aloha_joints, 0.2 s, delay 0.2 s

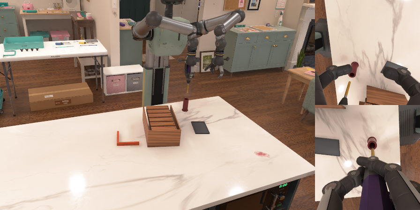R joints 117 9 -105 111 -71 18 20, 431 20 1039, 5 0 -100, -99 13 -5, 23, tips 0 -10 144, 23 -9 141, 0 31 146, -23 -9 141. L joints 124 38 -120 115 -72 20 -16, 484 201 1043, 0 0 -100, 100 1 0, 50, tips 0 35 130, 23 -100 131, 0 -33 132, -23 -102 129. Torso joints 756. Base. Camera 1985 -915 1729, -81 36 -46, 38 92 5
[2.171, 0.664, -2.099, 2.009, -1.253, 0.357, -0.284, 0.40, 0.000, 0.035, 0.130, 0.023, -0.100, 0.131, 0.000, -0.033, 0.132, -0.023, -0.102, 0.129, 2.043, 0.152, -1.830, 1.939, -1.239, 0.320, 0.343, 0.18, 0.000, -0.010, 0.144, 0.023, -0.009, 0.141, 0.000, 0.031, 0.146, -0.023, -0.009, 0.141, 0.756, 0.000, 0.000, 0.000]

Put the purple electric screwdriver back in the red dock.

[2.170, 0.664, -2.100, 2.007, -1.252, 0.358, -0.286, 0.40, 0.000, 0.035, 0.131, 0.023, -0.103, 0.129, 0.000, -0.033, 0.132, -0.023, -0.101, 0.130, 2.043, 0.152, -1.830, 1.935, -1.240, 0.325, 0.340, 0.07, 0.000, 0.014, 0.129, 0.023, -0.008, 0.141, 0.000, -0.005, 0.132, -0.023, -0.008, 0.141, 0.756, 0.000, 0.000, 0.000]
